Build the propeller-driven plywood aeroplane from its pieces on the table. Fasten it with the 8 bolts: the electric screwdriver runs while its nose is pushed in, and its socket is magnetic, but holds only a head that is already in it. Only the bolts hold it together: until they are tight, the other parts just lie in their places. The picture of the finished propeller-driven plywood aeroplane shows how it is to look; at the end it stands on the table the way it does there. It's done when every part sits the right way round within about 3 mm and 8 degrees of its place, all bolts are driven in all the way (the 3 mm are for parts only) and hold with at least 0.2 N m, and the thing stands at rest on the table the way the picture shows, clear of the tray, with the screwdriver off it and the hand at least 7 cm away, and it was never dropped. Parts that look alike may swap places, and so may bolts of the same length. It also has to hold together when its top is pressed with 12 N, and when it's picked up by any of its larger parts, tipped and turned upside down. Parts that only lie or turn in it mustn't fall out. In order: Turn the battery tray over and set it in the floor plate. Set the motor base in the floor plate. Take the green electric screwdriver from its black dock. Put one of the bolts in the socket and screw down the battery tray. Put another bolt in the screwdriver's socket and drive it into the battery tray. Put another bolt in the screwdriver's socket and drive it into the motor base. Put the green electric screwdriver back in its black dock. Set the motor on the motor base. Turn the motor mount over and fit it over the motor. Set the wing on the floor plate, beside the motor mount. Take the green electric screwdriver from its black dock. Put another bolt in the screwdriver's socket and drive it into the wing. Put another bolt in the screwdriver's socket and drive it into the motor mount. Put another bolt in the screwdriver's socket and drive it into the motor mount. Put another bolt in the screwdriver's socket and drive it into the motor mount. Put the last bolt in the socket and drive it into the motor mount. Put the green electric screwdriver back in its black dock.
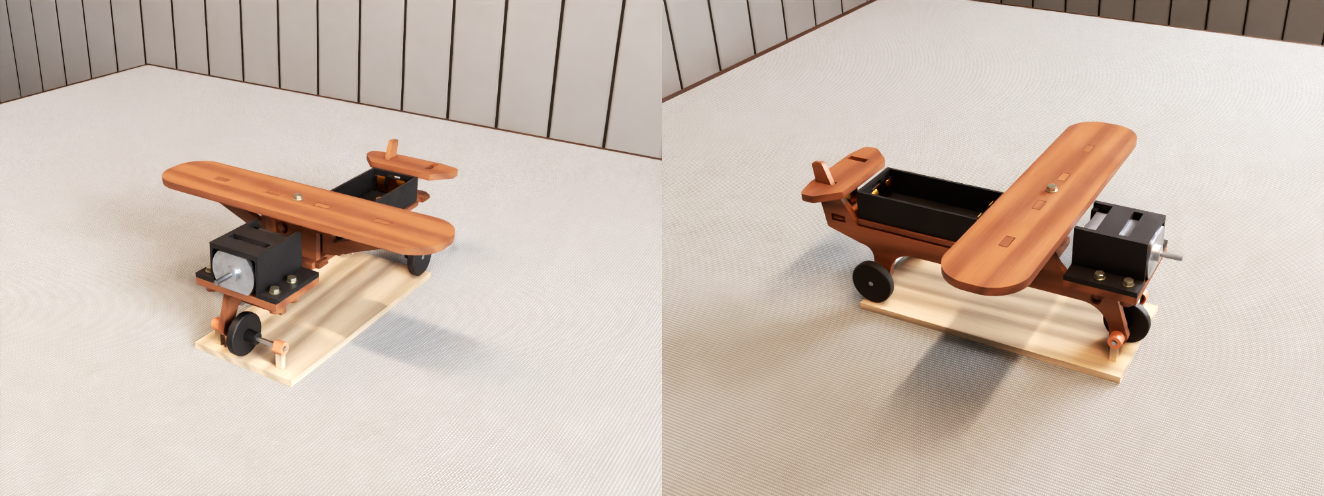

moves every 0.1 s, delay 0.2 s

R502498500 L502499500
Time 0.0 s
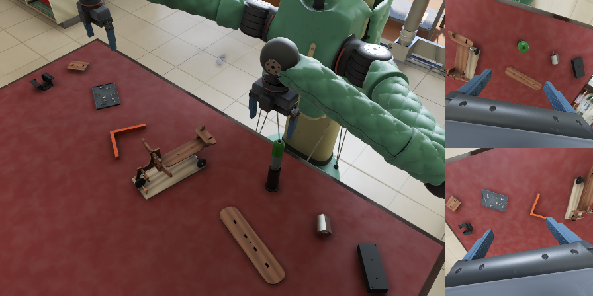C548 R404680534502600498576497435110e411679647 L534683438502600498575497434110e641682399

R502498500
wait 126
Re499496498 Le499499499
R502499500 L501500500
Re499493499 Le500497499
hold
R501498500e498491499 Le500495499
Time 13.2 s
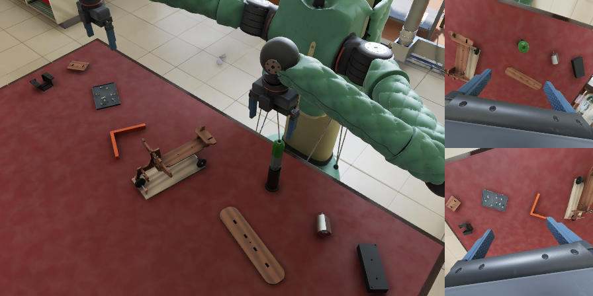C548 R404680534502600498576497435110e411677648 L534683438502600498575497434110e641681399

Re499490500
Re499488501 Le501493498
Re498490500 Le501495498
Re499489500 Le501493499
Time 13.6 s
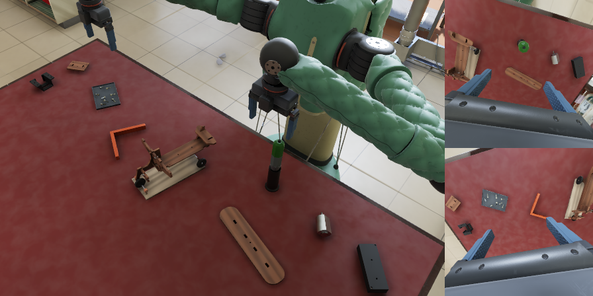C548 R404680534502600498576497435110e411673650 L534683438502600498575497434110e643678399

Re499487500 Le502493499
Re499487500 Le502492499
Re499486500 Le502491499
Re499486500 L502500501e502492499
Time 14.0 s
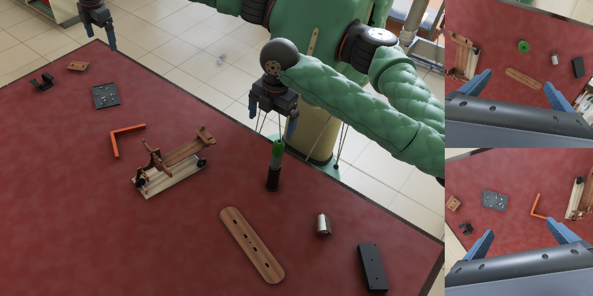C548 R404681534502600498576497435110e412668652 L534683438502600498575497434110e645674399

Re499485500 Le501491499
Re499485500 Le501491499
Re499485499 Le501490500
Re499485499 Le501490500
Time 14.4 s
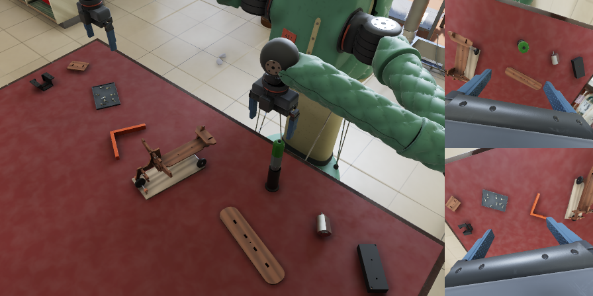C548 R404681534502600498576497435110e412661654 L534683438502600498575497434110e647669399

Re499485499 Le501491500
Re499485499 Le501491500
Re499485498 Le501491500
Re498486498 Le500491500
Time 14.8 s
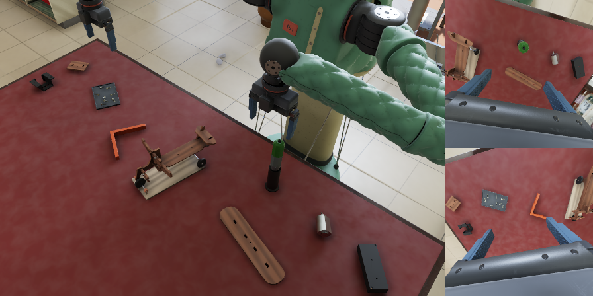C548 R404681534502600498576497435110e412654656 L534683438502600498575497434110e649663399

Re498486497 Le500492500
Re498486497 L501498500e500492500
Re498488497 Le499493500
Re498489496 Le499493500
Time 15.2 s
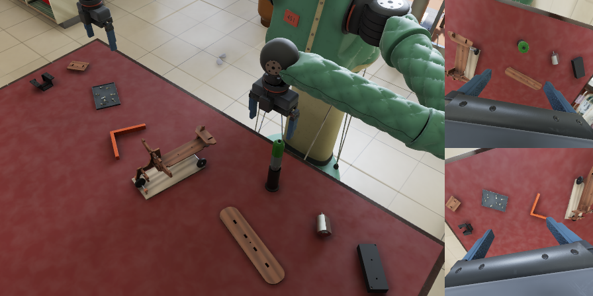C548 R404681534502600498576497435110e413648658 L534683438502600498575497434110e650659399

hold
R501497501e498492496 Le499495500
L502498500
R502496500e498491495 Le498495500
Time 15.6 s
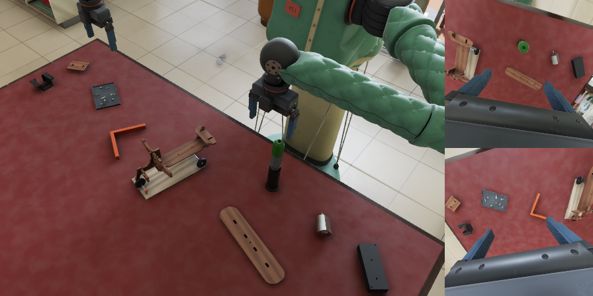C548 R404681534502600498576497435110e413643659 L534683438502600498575497434110e651655399

L502499501
Re498494494
hold
hold
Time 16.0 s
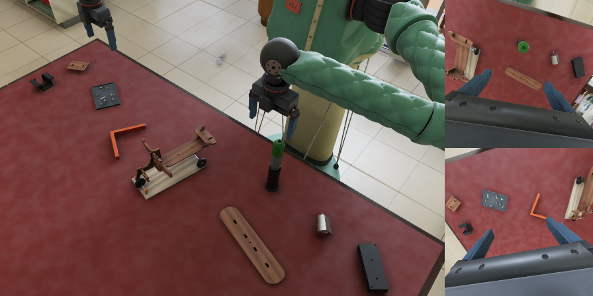C548 R404680534502600498576497435110e413640659 L534683438502600498575497434110e652653399

hold
hold
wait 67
L503500499
L505502497500499500500
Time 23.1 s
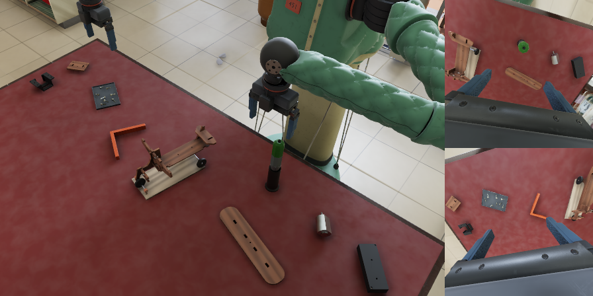C548 R404680534502600498576497435110e413639659 L534683438502600498575497434110e652652399

L510505494500497500495
L516510490500496501500
L521515485500495501490
L526519480500493500500
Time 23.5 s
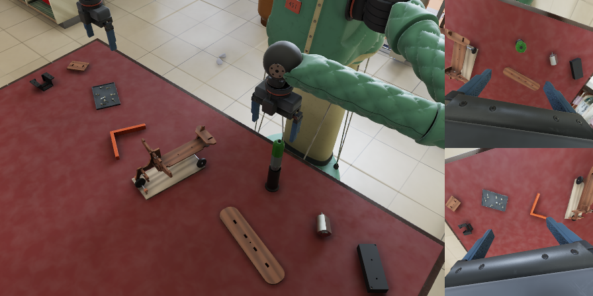C548 R404680534502600498576497435110e413639659 L537685436502600498577497436110e655653400

L528521478500492500495
L529522478500492500500
L530521478500493500495
L530521479500493500500
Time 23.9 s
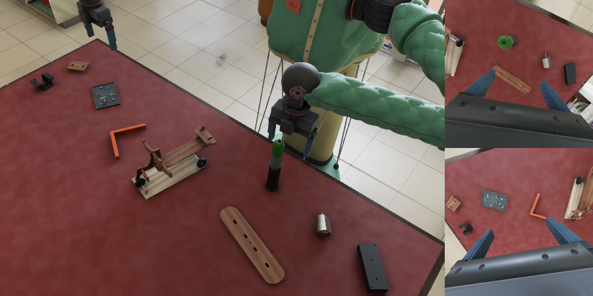C548 R404680534502600498576497435110e413639659 L548694427502600499583498445095e669656403

L530521479499492500495e531500512
L529520479499492500500
L529521478500492500495
L528522479500493500500
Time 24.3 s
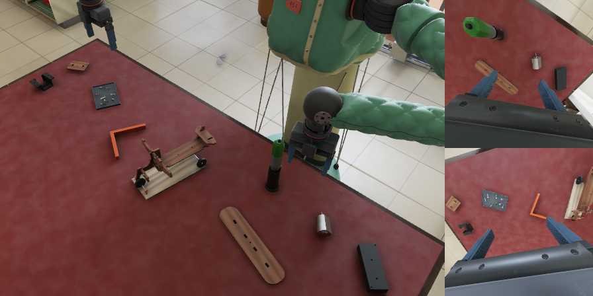C548 R404680534502600498576497435110e413639660 L561704418502600499589498455085e685657409

L528522479500493500495
L528522480500492500500
L529522479499492500495
L528521479499493500500
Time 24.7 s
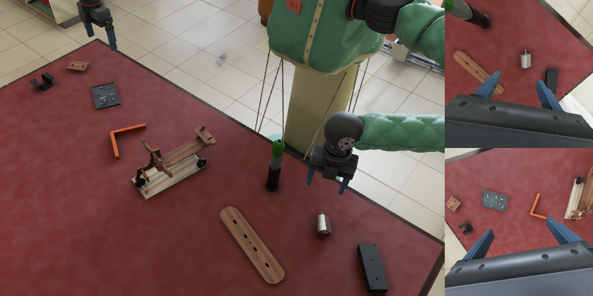C548 R404680534502600498576497435110e413639659 L573714408502600499594498465075e698657416

L528521478500492501497
L527522478500492501500
L528523479500493500500
L528522480499493500500
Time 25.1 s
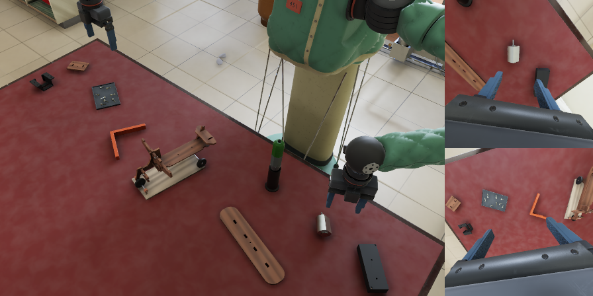C548 R404680534502600498576497435110e413639659 L585724398502600499597498477067e709656422

L528521480499492500500
L527522480500492500500
L524522482500493500500
L522523484499494500500
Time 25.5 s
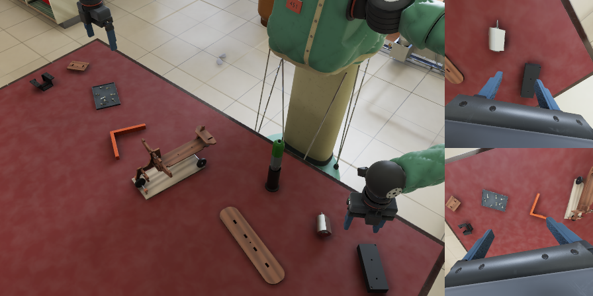C548 R404680534502600498576497435110e413639659 L598735389502600499599498488067e716655427

L518523488499495500500
L512520491500496500500
L508516495
L504510499
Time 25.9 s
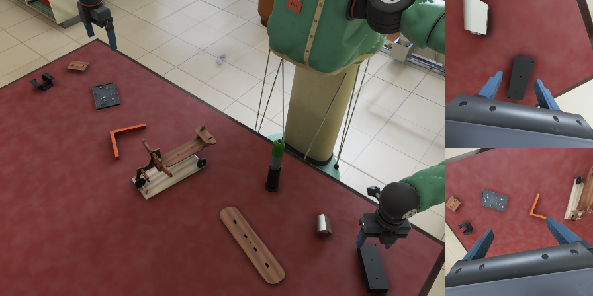C548 R404680534502600498576497435110e413639659 L607746381502600500600498498067e719655430

L502504501
hold
hold
hold
